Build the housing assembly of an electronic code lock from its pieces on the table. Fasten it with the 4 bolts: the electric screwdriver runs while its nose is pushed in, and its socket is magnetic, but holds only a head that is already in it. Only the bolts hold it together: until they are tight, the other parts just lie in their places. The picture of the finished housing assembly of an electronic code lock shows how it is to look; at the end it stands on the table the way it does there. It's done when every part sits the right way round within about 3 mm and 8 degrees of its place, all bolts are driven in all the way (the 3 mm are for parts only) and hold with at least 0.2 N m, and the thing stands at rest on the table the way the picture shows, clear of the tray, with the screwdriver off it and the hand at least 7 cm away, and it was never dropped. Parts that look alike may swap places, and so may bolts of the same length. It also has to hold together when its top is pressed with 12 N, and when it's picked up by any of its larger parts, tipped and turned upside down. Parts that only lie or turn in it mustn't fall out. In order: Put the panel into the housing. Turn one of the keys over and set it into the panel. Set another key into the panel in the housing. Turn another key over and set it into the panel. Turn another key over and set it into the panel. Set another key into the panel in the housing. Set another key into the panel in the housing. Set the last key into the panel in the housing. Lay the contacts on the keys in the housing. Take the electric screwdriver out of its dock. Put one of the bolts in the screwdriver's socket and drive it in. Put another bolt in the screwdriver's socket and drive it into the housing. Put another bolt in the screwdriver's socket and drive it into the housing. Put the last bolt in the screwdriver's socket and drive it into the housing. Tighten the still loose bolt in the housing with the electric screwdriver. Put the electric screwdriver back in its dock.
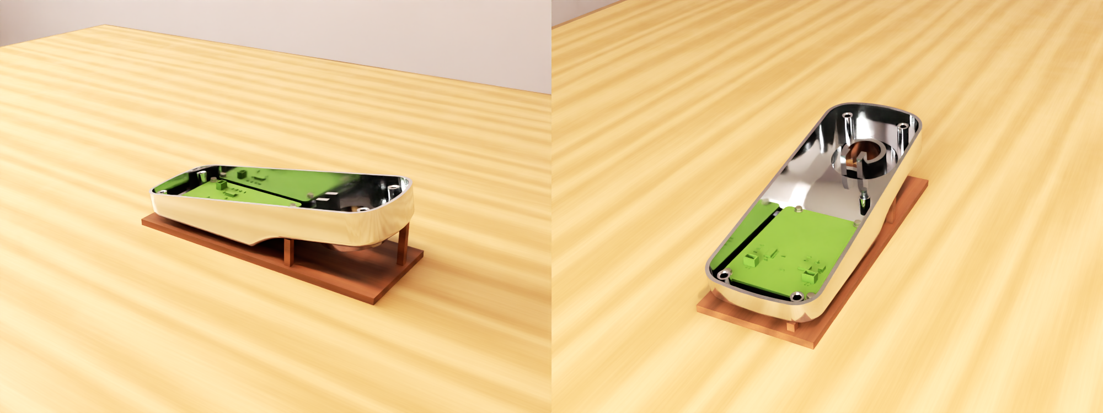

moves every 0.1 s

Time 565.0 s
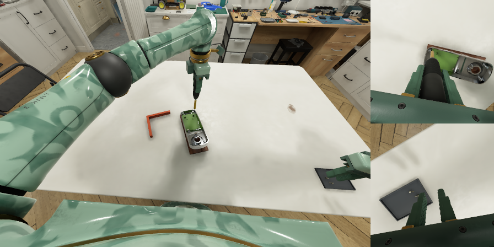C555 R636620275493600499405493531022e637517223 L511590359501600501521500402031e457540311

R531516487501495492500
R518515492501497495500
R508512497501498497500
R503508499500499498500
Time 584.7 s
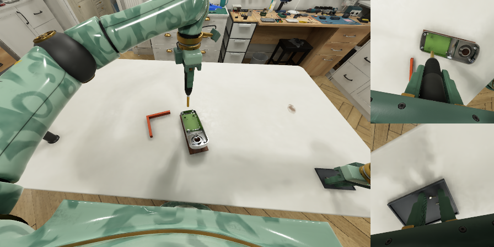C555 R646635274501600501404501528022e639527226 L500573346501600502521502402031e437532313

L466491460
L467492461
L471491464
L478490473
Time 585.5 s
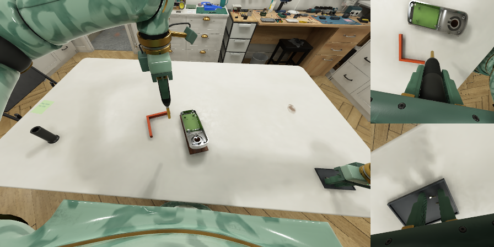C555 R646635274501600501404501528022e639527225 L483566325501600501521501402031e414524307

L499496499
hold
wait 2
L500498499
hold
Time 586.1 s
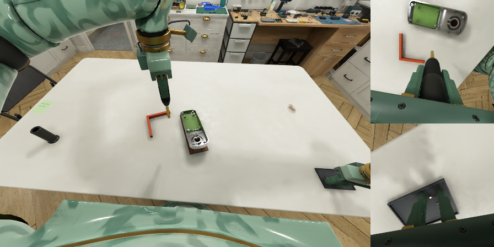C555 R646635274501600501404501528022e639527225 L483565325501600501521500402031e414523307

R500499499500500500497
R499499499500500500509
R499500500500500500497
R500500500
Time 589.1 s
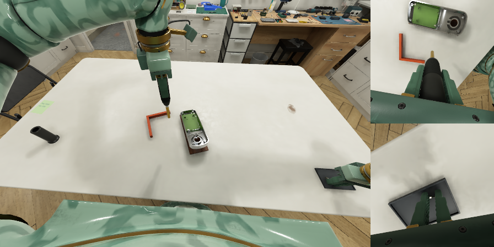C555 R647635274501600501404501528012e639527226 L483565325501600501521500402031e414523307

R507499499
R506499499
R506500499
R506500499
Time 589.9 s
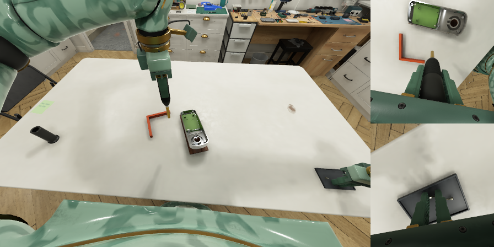C555 R651635273501600501404501528012e639528226 L483565325501600501521500402031e414523307

R500500500500500500508
hold
hold
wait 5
R500499499
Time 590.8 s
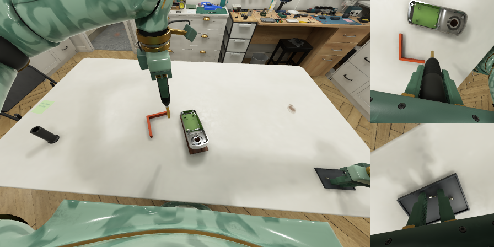C555 R651635273501600501404501528020e639528226 L483565325501600501521500402031e414523307

R499496499
R499492499
R499490499
R500490500
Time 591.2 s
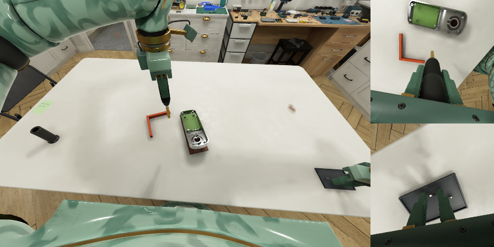C555 R651633273501600501404501528020e638526225 L483565325501600501521500402031e414523307

R500493500
hold
hold
hold
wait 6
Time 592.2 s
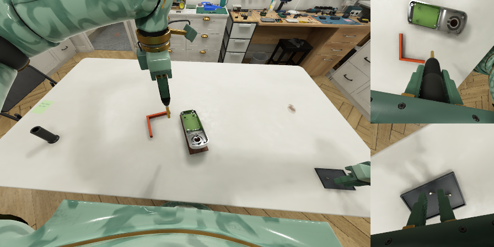C555 R651631273501600501404501528020e638524225 L483565325501600501521500402031e414523307

R500499499500500500505
R499496500500505500500
R499492501500511500497
R497492502500524500500
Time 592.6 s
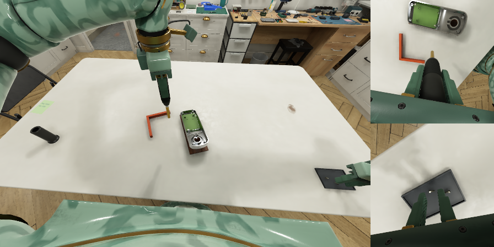C555 R651629274501600501408501538021e638523225 L483565325501600501521500402031e414523307

R496494503500536500500
R495495504500543500500
R495496504500544500500
R495497504500545500500
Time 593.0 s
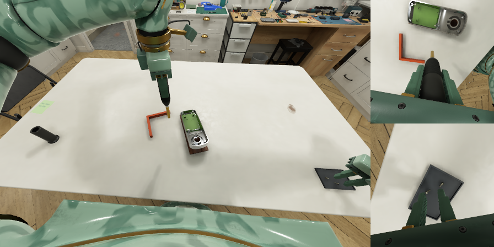C555 R648628276502600500446501584021e638522225 L483565325501600501521500402031e414523307

R496497504500545500500
R495497504500545500500
R494498504500544500500
R494499505500541500500
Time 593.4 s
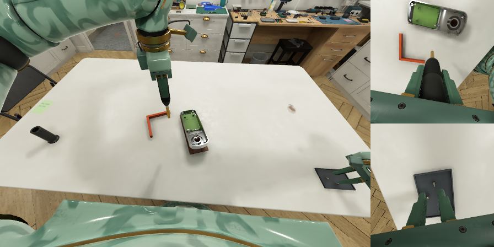C555 R646627278502600498508502600021e638521227 L483565325501600501521501402031e414523307

R495501504500537500500e501504501
R496503503500525500500
R498503501
hold
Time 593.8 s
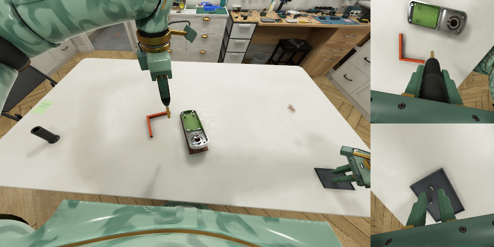C555 R644628279501600497536502593021e638523228 L483565325501600501521500402031e414523307

R500500500501500500500
R500500500
hold
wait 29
R500499499500500500497
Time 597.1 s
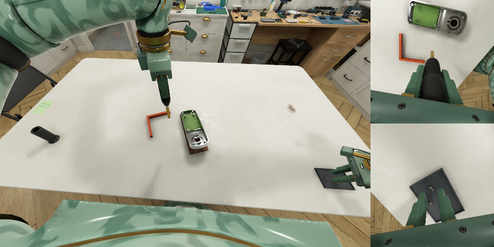C555 R644628280501600498536501593021e638523228 L483565325501600501521500402031e414523307

R501502499500499500496
R503507499500498500500
R504511499499497500497
R503513499500497500500
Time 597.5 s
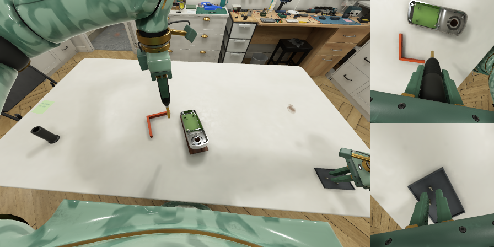C555 R646631279501600497534502594014e638525228 L483565325501600501521500402031e414523307

R501512499500498500497
R500509499
R500505499
R500503499
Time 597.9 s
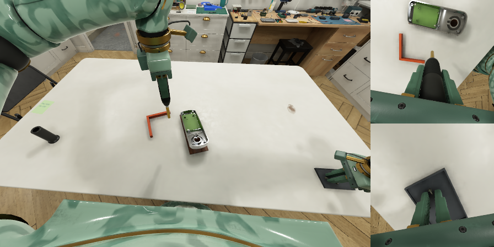C555 R646635279501600497532502595011e639529228 L483565325501600501521500402031e414523307

hold
hold
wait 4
R500500500500500500497
hold
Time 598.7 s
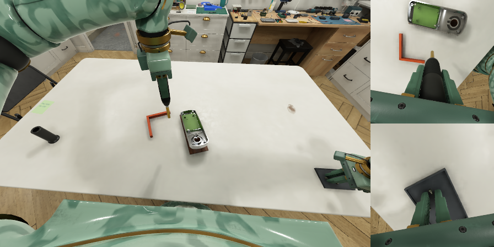C555 R646636279501600497532502595009e639529228 L483565325501600501521500402031e414523307

hold
R500499500500500500497
hold
hold
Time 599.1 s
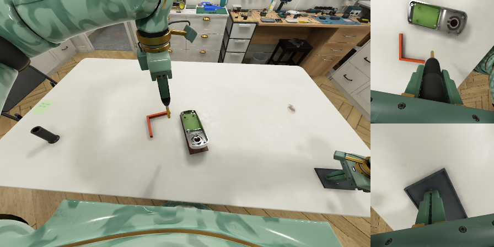C555 R646636279501600497532502595002e639529228 L483565325501600501521500402031e414523307

hold
hold
hold
hold
hold
hold
R500500499
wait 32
R500498500
R500493499
R498485500500500501500
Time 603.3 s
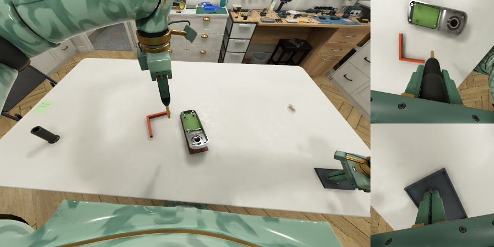C555 R646635279501600497532502595002e639528228 L483565325501600501521500402031e414523307

R493474502500500504500
R484466505500500507500
R468466509499500511500
R455472512498500514500
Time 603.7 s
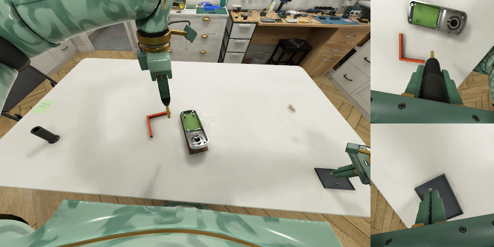C555 R639622281492600497532506595002e638520227 L483565325501600501521501402031e414523307

R449478514498499516500
R447483515498499517500
R446486516498500518500
R446488516498500519500
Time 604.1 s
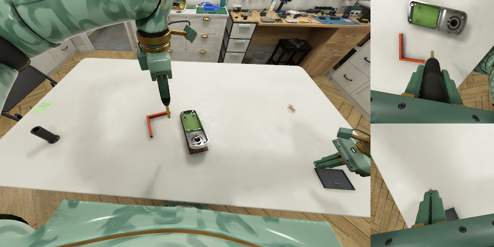C555 R618615287470595494529516594002e638523228 L483565325501600501521501402031e414523307

R446489516498500520500
R445490516499499521500
R445490517500498521500
R445490517500497521500
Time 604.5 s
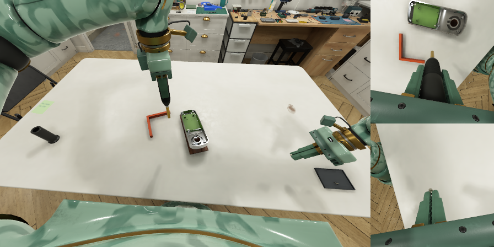C555 R595610293444582491521525594002e639539231 L483565325501600501521501402031e414523307

R445490516501497521500
R445491516501497521500e491543516
R446491516502497521500
R446491516503496520500
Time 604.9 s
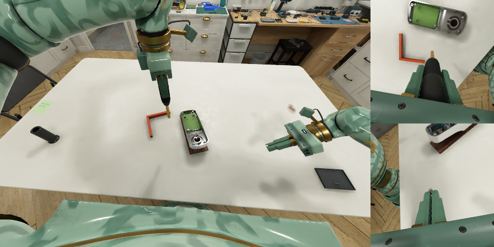C555 R572606300423563488509529595002e635558237 L483565325501600501521501402031e414523307

R446491515504497520500
R447492515504498519500
R447493516504498518500
R447493516504498517500
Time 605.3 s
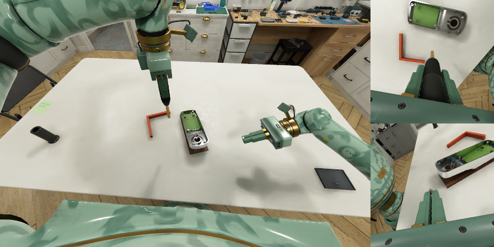C555 R550602306409540486497525597002e626574245 L483565325501600501521501402031e414523307

R448494515505498516500e468538519
R449495515505499514500
R449497514506499511500
R449497514506500508500
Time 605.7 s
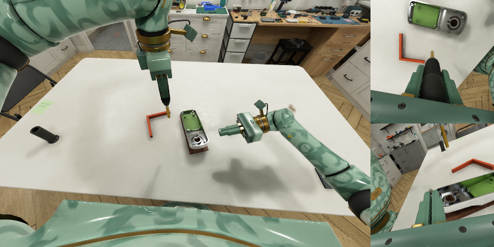C555 R528600312403521485489517598002e612588253 L483565325501600501521501402031e414523307

R449498515506500504500
R449500515506500501500
R449500515506500500500e463513522
R449501515505500500500
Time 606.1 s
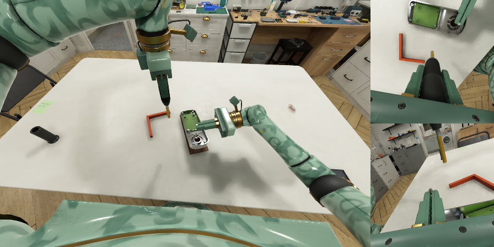C555 R507599318403518485487509599002e598594263 L483565325501600501521501402031e414523307

R450501513505500500500
R454501511504501500500
R464502507503501500500
R475504503502501499500
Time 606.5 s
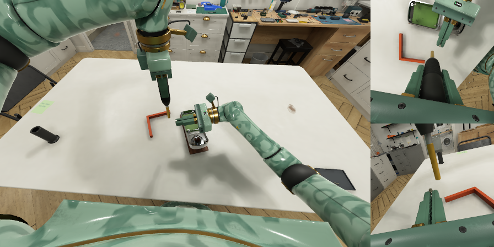C555 R488600322403518485486504599002e583597270 L483565325501600501521500402031e414523307

R485504500
R491502499
R495502499
R497501499
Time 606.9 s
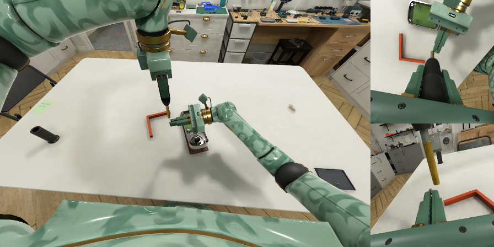C555 R483601322403519486486503599002e580597271 L483565325501600501521500402031e414523307

hold
hold
hold
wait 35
R499499502
